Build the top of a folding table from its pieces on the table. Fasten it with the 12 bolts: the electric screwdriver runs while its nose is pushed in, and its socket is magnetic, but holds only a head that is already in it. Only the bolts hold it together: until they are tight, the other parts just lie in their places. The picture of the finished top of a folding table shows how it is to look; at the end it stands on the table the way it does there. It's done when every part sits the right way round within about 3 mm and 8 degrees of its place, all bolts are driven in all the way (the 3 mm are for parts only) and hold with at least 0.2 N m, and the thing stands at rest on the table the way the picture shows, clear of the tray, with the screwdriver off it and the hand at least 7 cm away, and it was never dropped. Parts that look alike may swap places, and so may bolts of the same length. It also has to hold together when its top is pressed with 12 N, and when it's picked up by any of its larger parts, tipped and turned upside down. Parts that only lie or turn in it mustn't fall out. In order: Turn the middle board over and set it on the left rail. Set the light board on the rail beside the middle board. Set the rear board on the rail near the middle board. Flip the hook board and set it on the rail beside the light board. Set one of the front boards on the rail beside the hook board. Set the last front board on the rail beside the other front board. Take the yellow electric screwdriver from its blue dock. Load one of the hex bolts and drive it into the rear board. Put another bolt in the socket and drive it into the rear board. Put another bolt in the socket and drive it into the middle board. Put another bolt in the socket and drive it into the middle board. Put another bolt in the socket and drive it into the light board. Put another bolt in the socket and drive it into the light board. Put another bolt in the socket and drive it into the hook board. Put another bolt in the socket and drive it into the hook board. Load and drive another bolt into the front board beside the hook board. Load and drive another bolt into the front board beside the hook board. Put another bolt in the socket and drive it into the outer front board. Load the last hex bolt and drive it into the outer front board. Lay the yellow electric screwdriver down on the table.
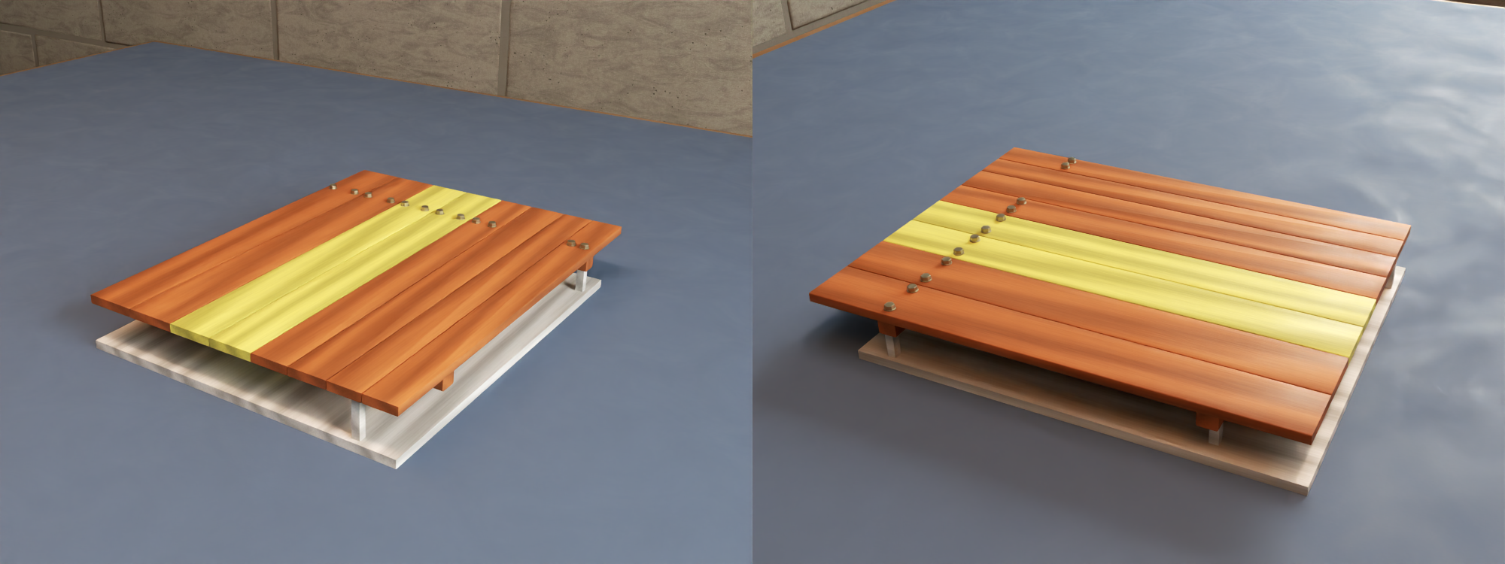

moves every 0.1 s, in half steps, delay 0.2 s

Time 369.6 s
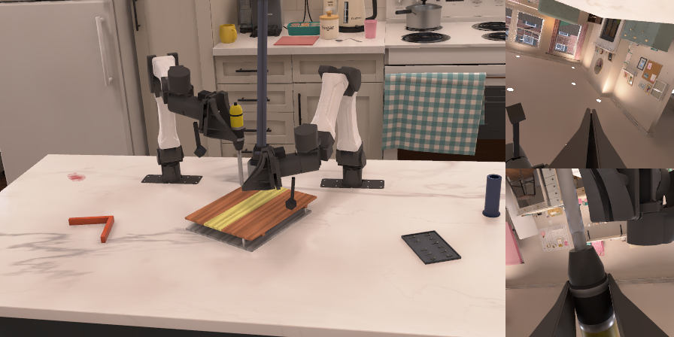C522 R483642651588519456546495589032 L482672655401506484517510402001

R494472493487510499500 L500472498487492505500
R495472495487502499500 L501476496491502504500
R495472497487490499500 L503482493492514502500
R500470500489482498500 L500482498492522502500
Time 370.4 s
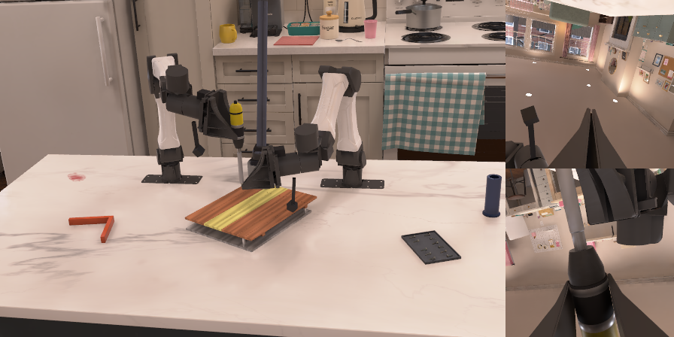C522 R483641651590518460541495591032 L483672655401505490510503401001

R498476498491480498500 L497492497494520499500
R500476498489492496500 L501486496494506501500
R500476498489506498500 L502484498495494503500
R497468497487508497500 L502492500498492502500
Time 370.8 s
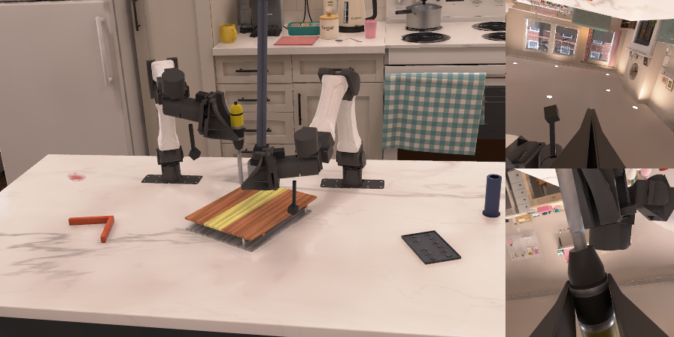C522 R483641651595518474528495596032 L482673655400507504496502400000

R495456497483504497500 L502500502500494500500
R498446500479500496500 L502506502502496500500
R496438501476500495500 L504510501504498499500
R500438502 L504510501
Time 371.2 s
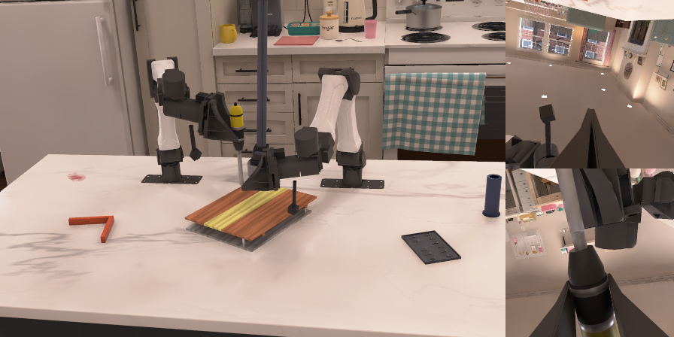C522 R483641651594518471531495595032 L482673655400507500500502400000

L501510504
R498436500474500495500
R498436500 L504510501505498497500
hold
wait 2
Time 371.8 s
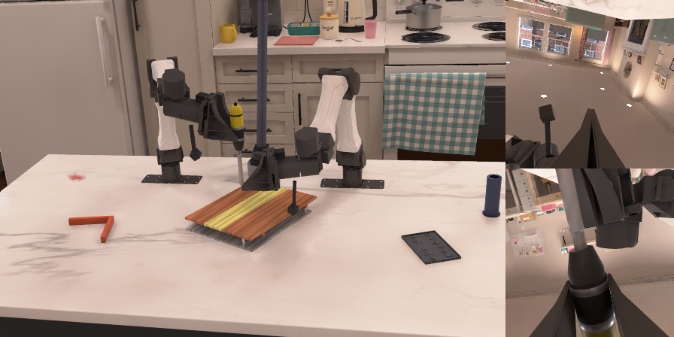C522 R483641651594517470531495595032 L482673654400506500500502400000

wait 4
R498440500 L500508502
R500450502481498496500 L500504502502500500500
R503458503485498495500 L502500500500500500514
L498498502500500500513
hold
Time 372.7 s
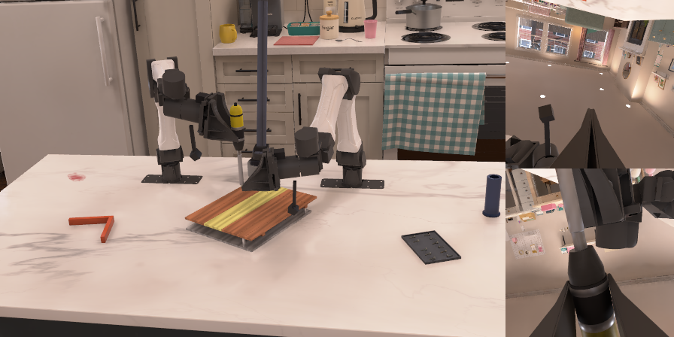C522 R483642651594517471530495595032 L482673655400506500500503400000

R500458500483498497500 L502500500500500500500
hold
L498500502
hold
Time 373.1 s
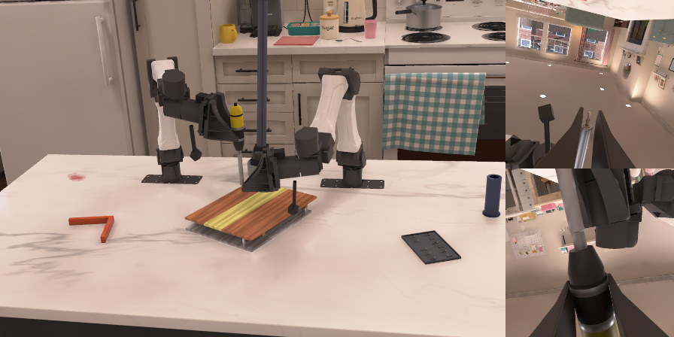C522 R483642651594517471531494595032 L482673655400506500500503400013

hold
R502456500
hold
hold
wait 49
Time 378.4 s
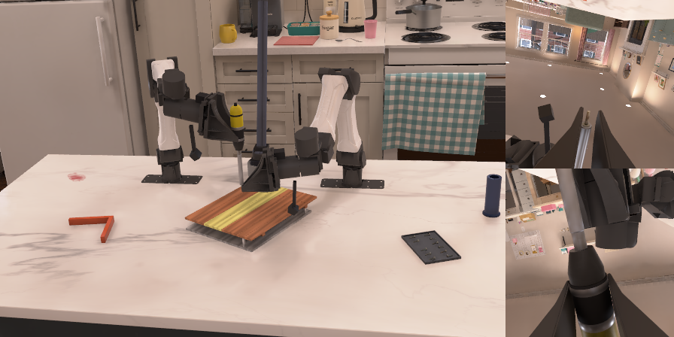C522 R483642651594518471531494595032 L482673655400506500500503400013

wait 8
R502456500 L508502500
R502454500 L520506496
R502452500 L534512489499496496500
R504450501 L548516475498492492500
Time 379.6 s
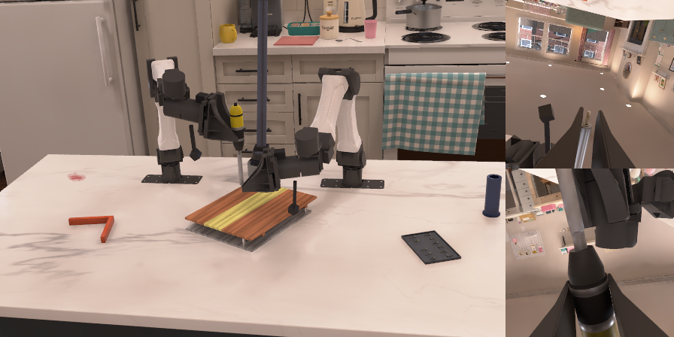C522 R483642651594518471530494595032 L483673654400506500500503400013

R507454503487498497500 L558528457497486484500
R516460507489498498500 L565538441495480478503
R528472515493500497500 L574542435495478475500
R539486518498502498500 L580550436498478472495
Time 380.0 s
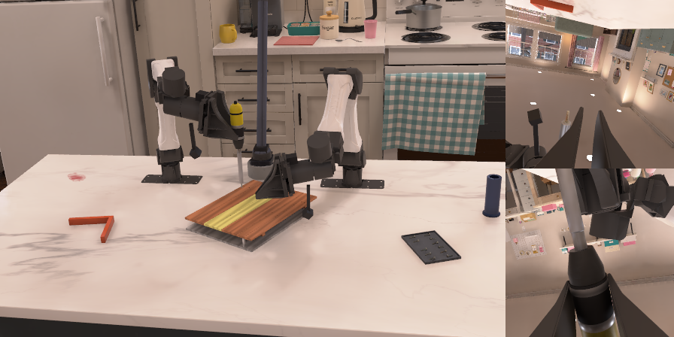C522 R484640651594518471531494595032 L493678648401514493507502400014

R544494523502502498500 L588552442500478469500
R548490523500502498500 L589550448501480467500
R548484525499502496500 L593546458501482465500
R550478524497504497500 L599544465501484465500
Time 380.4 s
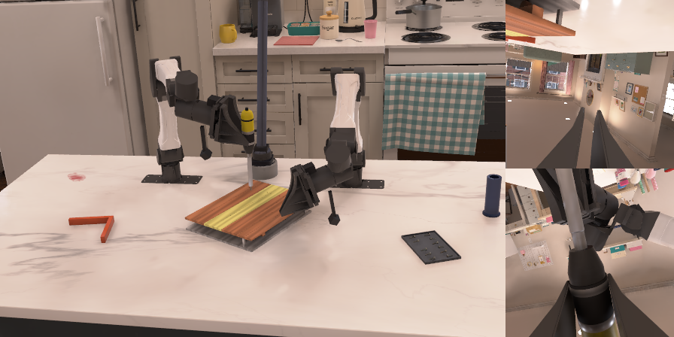C522 R490645654593522471533487594032 L507686638407530480520497402011

R551476526495506497500 L603538474503484465500
R554474525495506495500 L604534480505484464500
R555472527495508495500 L605530484505486464500
R555472527493510495500 L606528488505488464500
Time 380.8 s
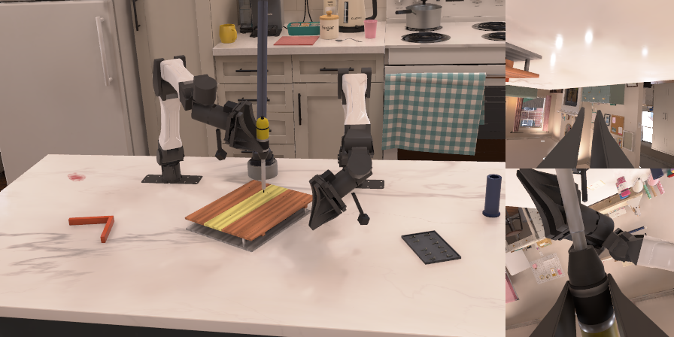C522 R500653660591529469538478590032 L529695630422554469531491405011

R555470529492512493500 L611528493507490464500
R555468527492512491500 L614526498509490463500
R555466527490514492500 L613526505511490465500
R556466525488514492500 L615524510511492465500
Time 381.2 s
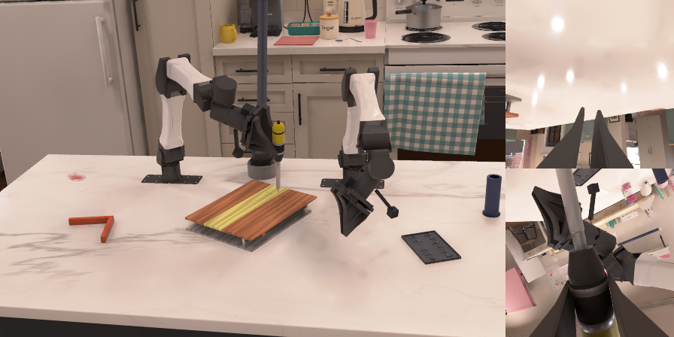C522 R510658666587534464546474585032 L550701629440572466536486408011

R554466525486514493500 L610522519513494466500
R554466523486512491500 L607520524515494466500
R554466521486510491500 L608522526517494466500
R553466517485508489500 L610522528518496468500
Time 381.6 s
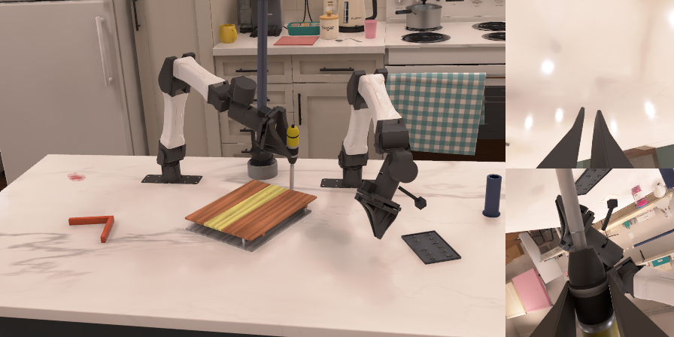C522 R519663673581538456555474579032 L572705631460586469537484408011

R547468508483506489500 L613520531520496469500
R537476502485504489500 L610516536522498469500
R528482496 L599514542524500470500
R519482492 L585514545523500475500
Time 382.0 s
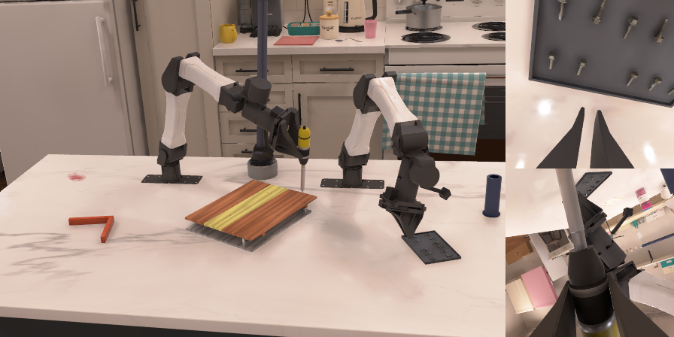C522 R526667677578539452559476577032 L594709637482596479537487408011

R516474488 L563512538519500484500
R514462489 L540508526514502491500
L521504512
hold
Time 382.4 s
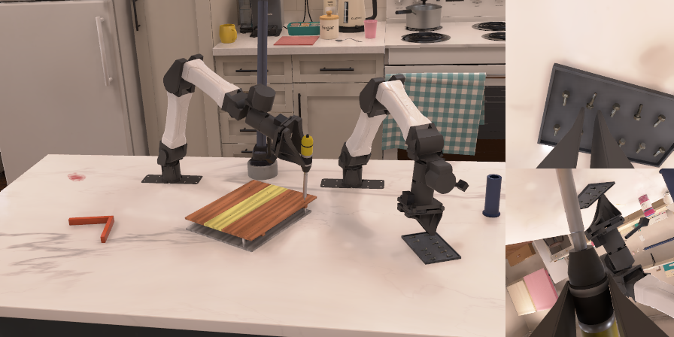C522 R527673678578541452560476576032 L609711644497600493535494406011

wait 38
R513446485 L502506502502502500500
R513446483486500484500 L502508502502508498500
R515448485 L502514502504516499500
R513452485486500484500 L502520500504524499500
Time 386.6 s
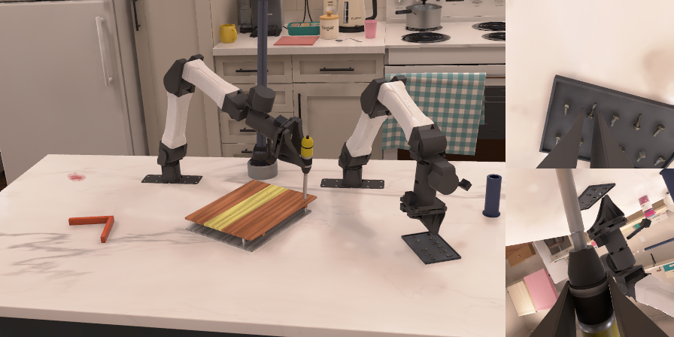C522 R527673678578541452560476576032 L610711645498600494534495406011

R511456483 L502520498504526499500
R509462484489500486500 L502518498502522500500
R510462488489500488500 L499512496502514500500
R514460497 L498508498
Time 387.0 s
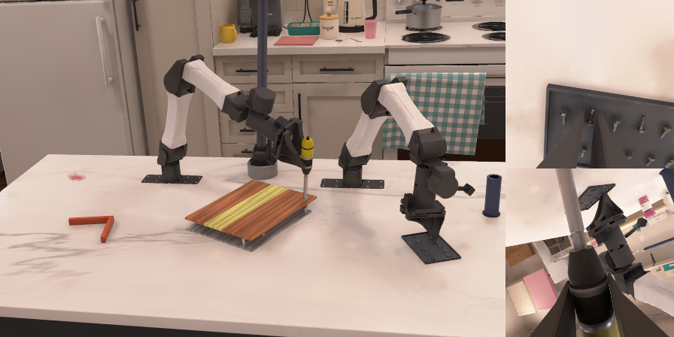C522 R527674678578540452560475576032 L610714644498600496520497402011

R511458496489500488500
R509456494
R504456491
R502456489 L500508500
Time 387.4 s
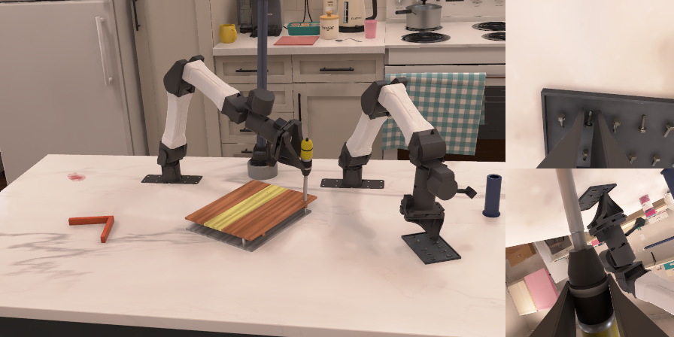C522 R526675678578540451560475576032 L610714644498600496515497401011

R502454491
R503454493
hold
hold
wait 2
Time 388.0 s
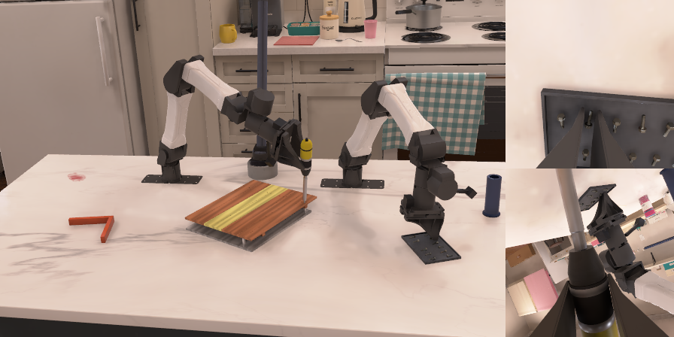C522 R526675678578540452560475576032 L610714644498600497515497401011

hold
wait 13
R503454495488500490500 L500508500500502500489
R505452505479500488500
R507450515469500488500
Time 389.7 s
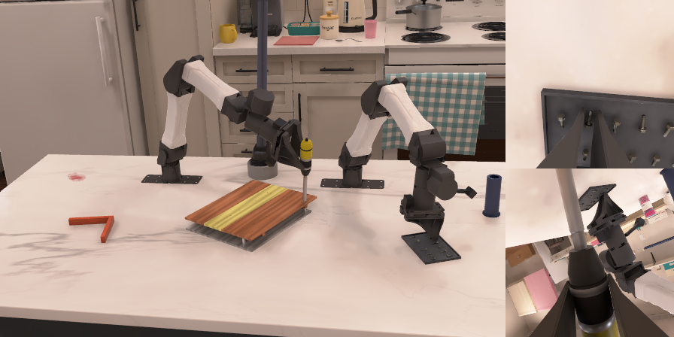C522 R526675677578540452560475576032 L610714644498600497515497401011

R509450523463500489500
R505452525461500488500
R504454528460500486500
R502452528460500486500
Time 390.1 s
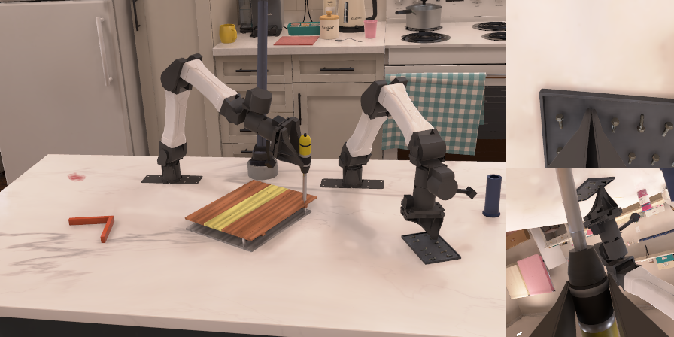C522 R526674682578533447560484579032 L610714644498600496514496401001

R505452522468500486500
R504454509477500489500
R504456501 L498508502502500500500
hold
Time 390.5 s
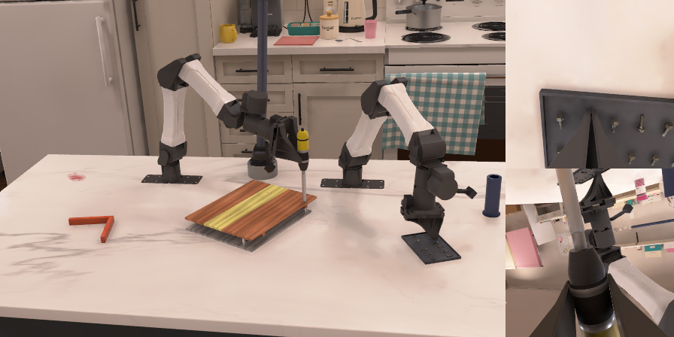C522 R526674688579522443559497581032 L610714644498600496514496401001

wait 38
R505456497 L498504502
R505460497 L498498500
R502478500495500495500 L493488497498498502500
R498512502503500503500 L483474487491494506500
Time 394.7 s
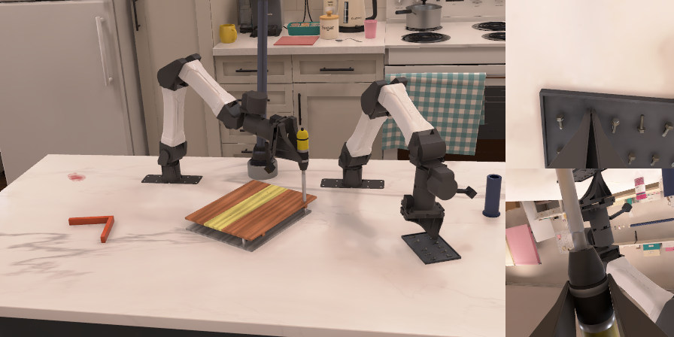C522 R526674688579521443559498581032 L610714644498600496514496401001

R490548510511500514500 L469472478484490510500
R479586519520500524500 L450474468477486515500
R465622530527500533500 L437480462474486520500
R449658539536500543500 L427482464475486526500
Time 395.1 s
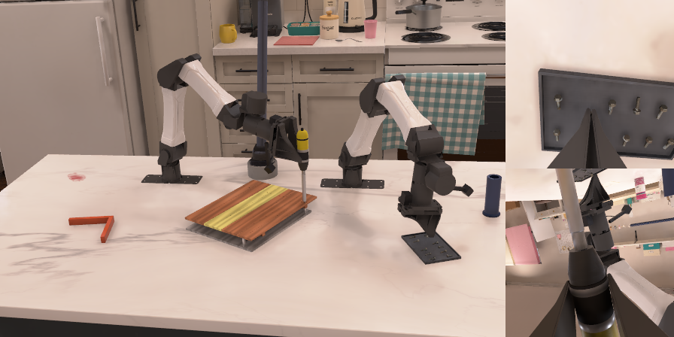C522 R526675688579522443559498581032 L606711641493599490520491402001

R436688553544500554500 L424484467477486527500
R420718566554500562500 L420486472478486529500
R413730572557500566500 L417486473478486531500
R415730573557500568500 L413482478480488533500
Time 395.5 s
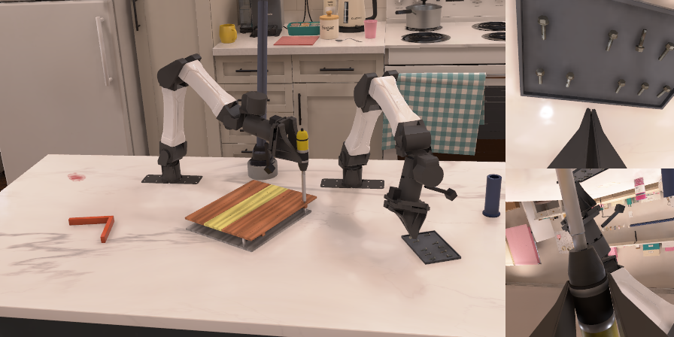C522 R525677688579523443558499581032 L592708634479594473532480407001

R415730573 L410480478481490535500
R413730572 L404482484483490534500
L405486487485492536500
R413730574 L406488489488492537500
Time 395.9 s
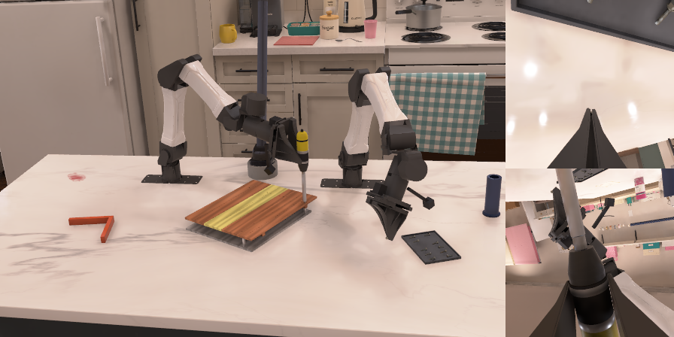C522 R526677688579523443558499581032 L575706630461583459544478413001

L411488494489494537500
R413732574 L410486501489494537500
R415732573 L413480506492494539500
R415732573 L420476509494496538500
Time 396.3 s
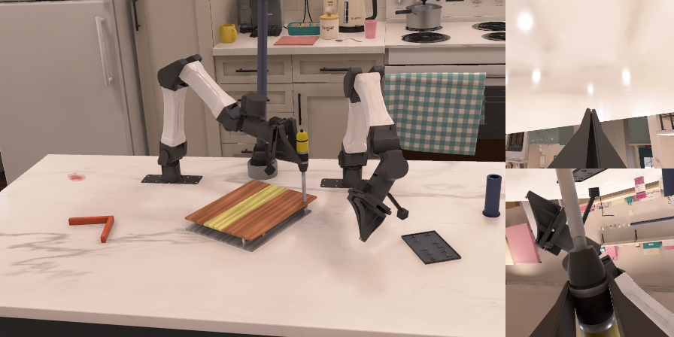C522 R526677688579523443558499581032 L556704629445567451553483417001

R415732573 L429472511494498538500
L434468518494498538500
L439466521494500540500
L445464522496502540500
